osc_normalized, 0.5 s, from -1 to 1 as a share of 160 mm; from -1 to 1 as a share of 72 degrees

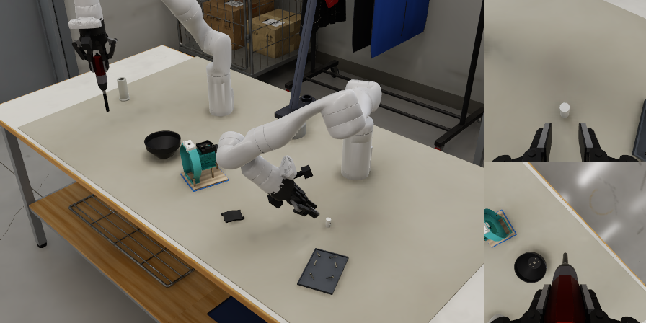R 599 -260 403, -1 0 -100, 71 -70 0, 30. L 385 406 76, -56 43 -71, 62 79 0, 29. Camera 1416 1238 1095, -57 -61 -54, -71 70 -4

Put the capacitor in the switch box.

[0.002, 0.002, 0.001, 0.000, 0.000, 0.000, 0.55, -0.073, 0.055, -0.125, -0.006, -0.007, 0.000, 0.33]
